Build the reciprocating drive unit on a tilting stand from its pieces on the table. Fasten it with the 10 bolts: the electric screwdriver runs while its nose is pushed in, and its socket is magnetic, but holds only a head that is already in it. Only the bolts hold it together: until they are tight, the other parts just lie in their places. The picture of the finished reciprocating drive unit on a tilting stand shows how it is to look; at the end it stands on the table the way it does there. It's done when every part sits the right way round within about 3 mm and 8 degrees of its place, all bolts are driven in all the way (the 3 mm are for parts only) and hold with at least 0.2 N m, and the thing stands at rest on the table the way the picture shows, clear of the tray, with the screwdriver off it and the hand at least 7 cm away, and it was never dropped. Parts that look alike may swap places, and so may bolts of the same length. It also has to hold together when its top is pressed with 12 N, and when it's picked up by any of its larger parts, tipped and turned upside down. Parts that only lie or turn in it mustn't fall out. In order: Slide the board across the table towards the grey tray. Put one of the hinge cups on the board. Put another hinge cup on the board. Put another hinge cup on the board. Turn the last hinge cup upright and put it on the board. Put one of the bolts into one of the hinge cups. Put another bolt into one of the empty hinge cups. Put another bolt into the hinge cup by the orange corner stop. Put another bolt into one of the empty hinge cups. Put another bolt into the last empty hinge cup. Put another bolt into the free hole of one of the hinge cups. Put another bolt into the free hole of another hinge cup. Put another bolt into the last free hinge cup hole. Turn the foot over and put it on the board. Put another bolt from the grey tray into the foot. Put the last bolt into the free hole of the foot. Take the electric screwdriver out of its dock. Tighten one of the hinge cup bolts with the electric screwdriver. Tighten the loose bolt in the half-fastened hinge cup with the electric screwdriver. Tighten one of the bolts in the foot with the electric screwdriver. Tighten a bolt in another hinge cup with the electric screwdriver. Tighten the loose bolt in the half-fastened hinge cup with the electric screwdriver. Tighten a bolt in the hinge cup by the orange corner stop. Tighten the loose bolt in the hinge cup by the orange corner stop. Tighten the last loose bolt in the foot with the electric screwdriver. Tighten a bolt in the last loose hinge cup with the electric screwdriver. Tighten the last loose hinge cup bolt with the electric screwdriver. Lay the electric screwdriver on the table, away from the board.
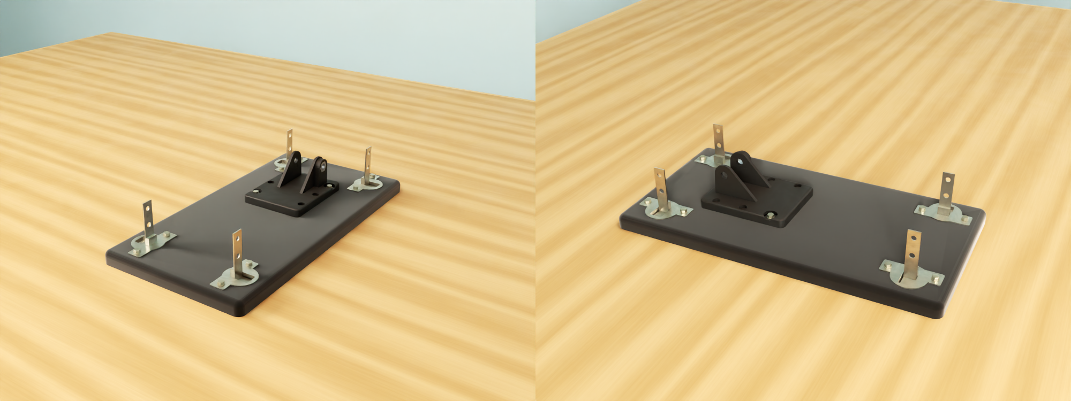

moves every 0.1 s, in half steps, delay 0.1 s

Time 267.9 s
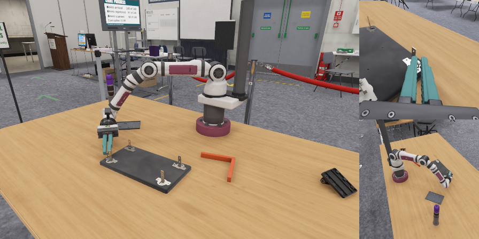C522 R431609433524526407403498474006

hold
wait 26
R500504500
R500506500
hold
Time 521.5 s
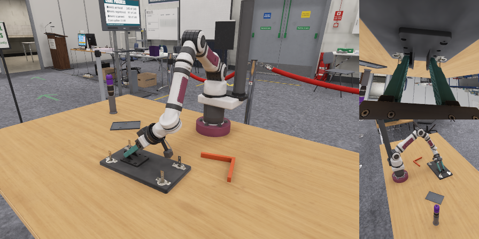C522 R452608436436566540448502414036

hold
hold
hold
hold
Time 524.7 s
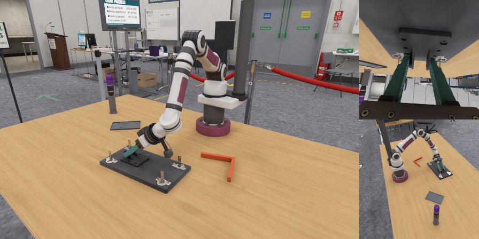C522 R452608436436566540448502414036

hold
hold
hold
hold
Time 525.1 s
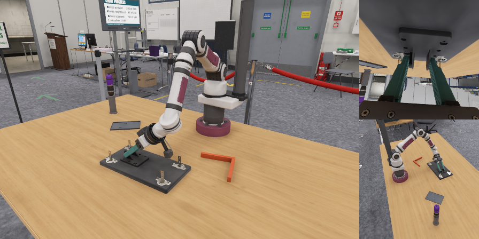C522 R452608436436566540448502414036

hold
hold
hold
hold
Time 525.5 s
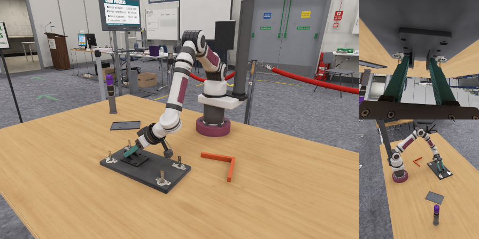C522 R452608436436566540448502414036

hold
hold
hold
hold
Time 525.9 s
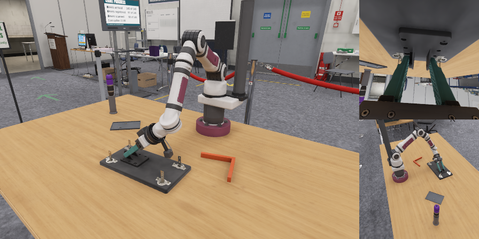C522 R452608436436566540448502414036

hold
hold
hold
hold
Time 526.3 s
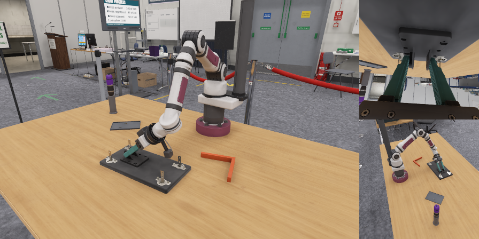C522 R452608436436566540448502414036

hold
hold
hold
hold
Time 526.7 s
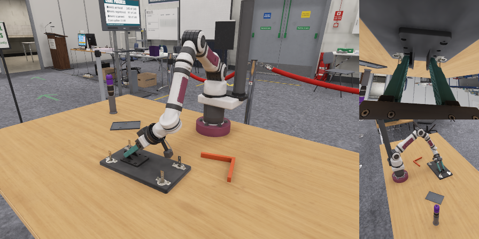C522 R452608436436566540448502414036

hold
hold
hold
hold
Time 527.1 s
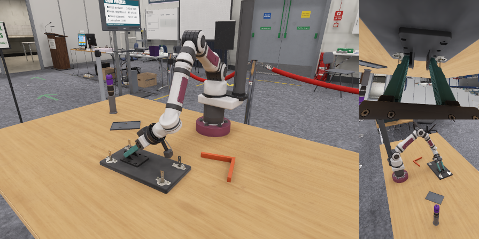C522 R452608436436566540448502414036

hold
hold
hold
hold
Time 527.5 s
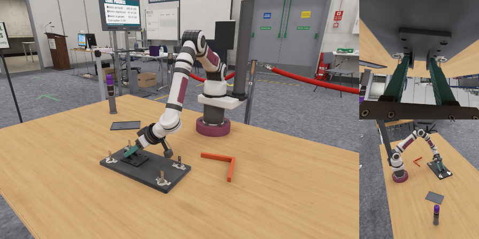C522 R452608436436566540448502414036

hold
hold
hold
hold
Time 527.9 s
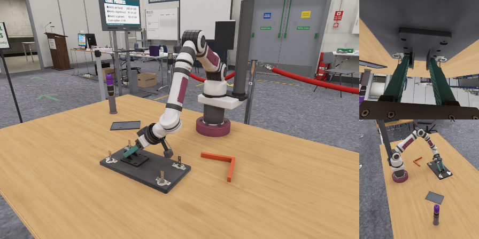C522 R452608436436566540448502414036

hold
hold
hold
hold
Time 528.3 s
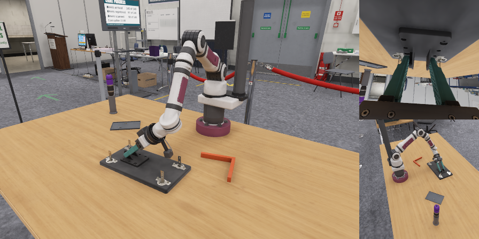C522 R452608436436566540448502414036

hold
hold
hold
hold
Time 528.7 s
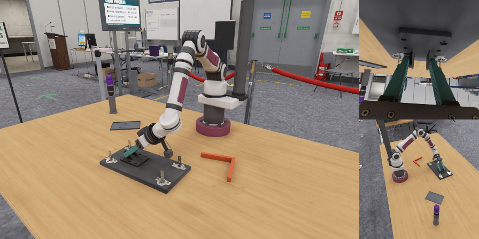C522 R452608436436566540448502414036

hold
hold
hold
R498502500
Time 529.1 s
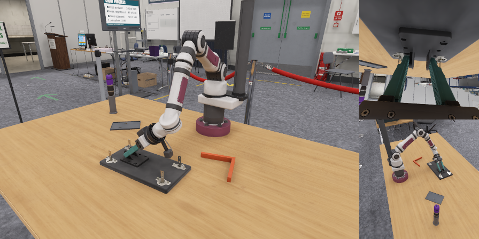C522 R452608436436566540448502414036

hold
hold
hold
hold
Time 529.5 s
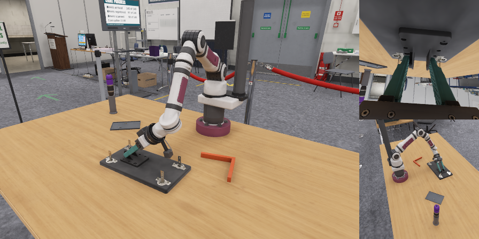C522 R452608436436566540448502415036

hold
hold
hold
hold
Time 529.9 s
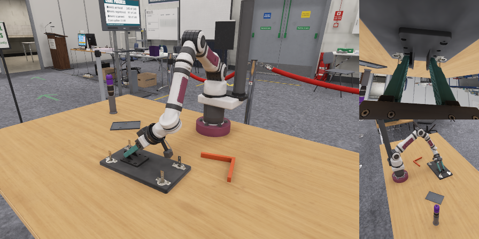C522 R452608436436566540448502415036

hold
hold
hold
hold
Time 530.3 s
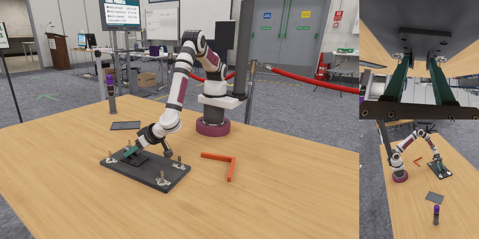C522 R452608435436566540448502414036

hold
hold
hold
hold
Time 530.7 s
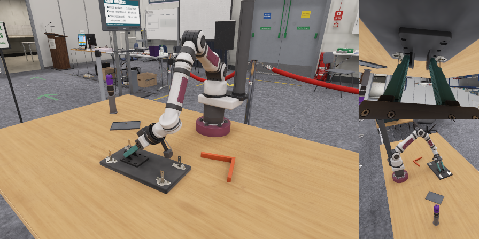C522 R452608435436566540448502414036

hold
hold
hold
hold
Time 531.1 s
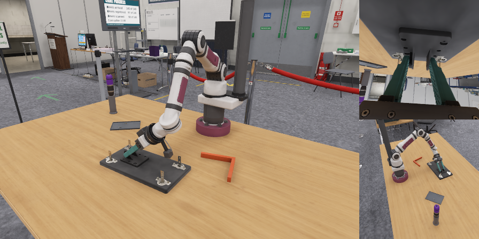C522 R452608435436566540448502414036

hold
hold
hold
R500502500500500500517
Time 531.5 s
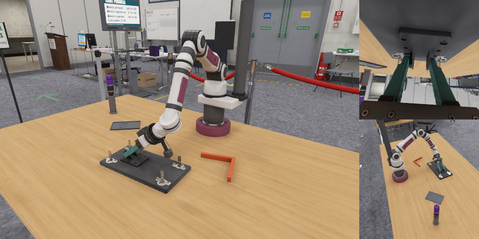C522 R452608435436566540448502414036

hold
hold
hold
hold
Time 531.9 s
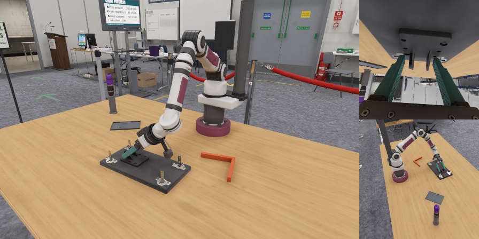C522 R452608436436566540448502414053

R500486500
R500466502
R495452503496502501500
R491450507493506503500
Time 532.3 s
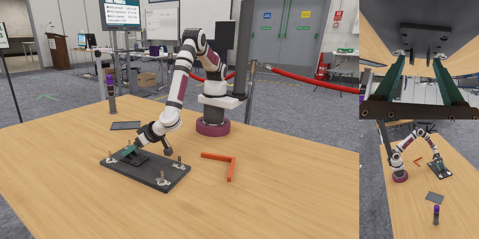C522 R452605436436566540448502414053

R481458517490514503500
R469470532486522502460
R468482538484528502460
R472490536482532501460
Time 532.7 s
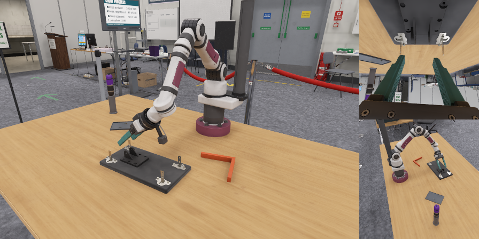C522 R448596440439568540440494420053

R475498533482534499473
R477500531482532499500
R479502531482532501500
R481502532484532502500
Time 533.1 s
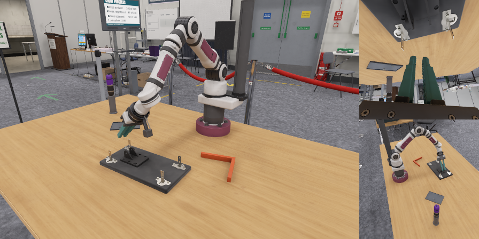C522 R442595447450574544423485438011

R481502532484532502500
R481504532482532501500
R481504532482532499500
R483506534484532500500
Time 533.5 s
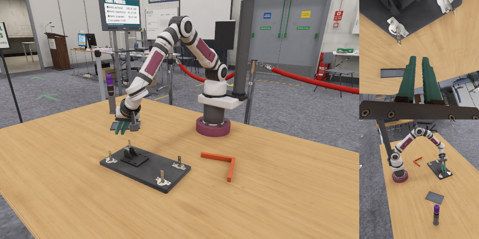C522 R438596454460580545411477461011

R483506534484532502500
R481506534484532502500
R481506534484532502500
R483508534484532502500
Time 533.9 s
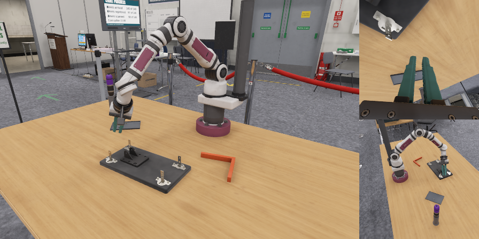C522 R434597461470586542404473487011

R485506534484534502500
R485506532486534502500
R487506532485532504500
R487504532485532504500
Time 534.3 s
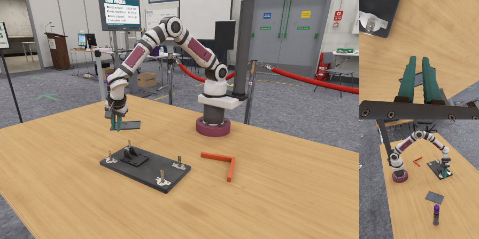C522 R431599469480590538405473514011

R487502532486532502500
R487504532486534502500
R489506533486534502500
R489506533486534502500
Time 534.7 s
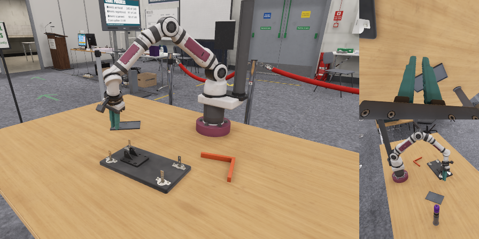C522 R428600476487594532412474540011

R489504535486534502500
R489502535485534504500
R489502535487532504500
R489504535488534502500
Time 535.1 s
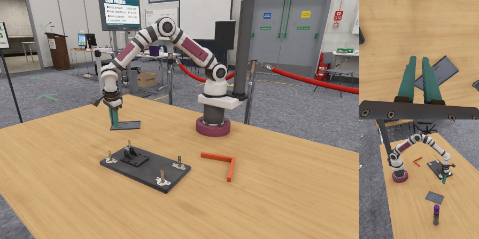C522 R426601483492597524426479564011

R491506535486534502500
R491506535488534502500
R491506535488534502500
R493506535488534502500
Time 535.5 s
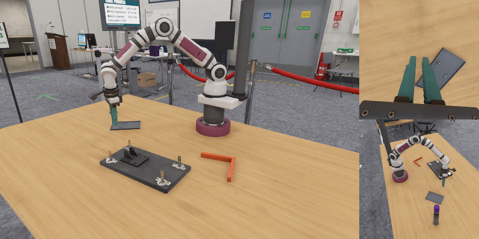C522 R424602490496599515446485583011

R495508536488534502500
R495508536488534502500
R494510538488534502500
R494514542490534501500
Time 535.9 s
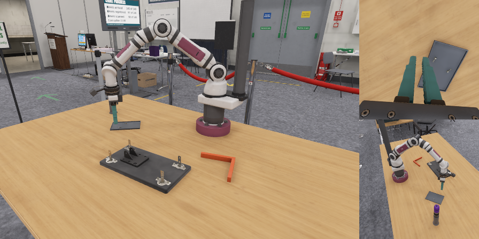C522 R423604498497600506469493595011

R493524546492532499500
R495534546492528497500
R497538534494518497500
R499538518498508498500
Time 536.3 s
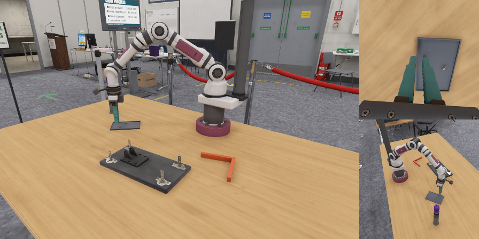C522 R422609507499600499492501600011

R501524506
hold
R500502500
hold
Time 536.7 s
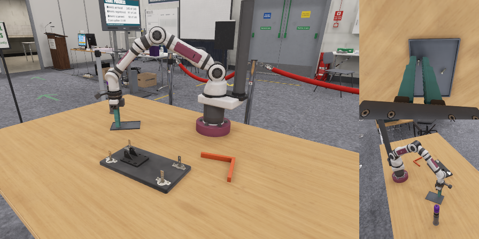C522 R422614509500600498496502600011

hold
hold
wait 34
R500506498
R498510498500502500497
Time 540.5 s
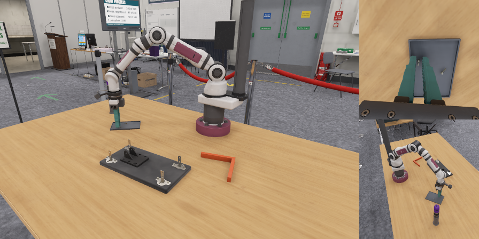C522 R422614509500600499496501600011

R498506500500502500506
R500500500500500500500
hold
R500500500
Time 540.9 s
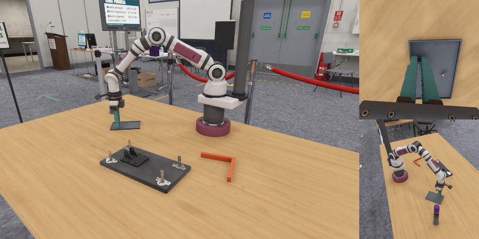C522 R421615509500600499496501600007

R499500504
R499500506
R499500506
R501500506500500500505
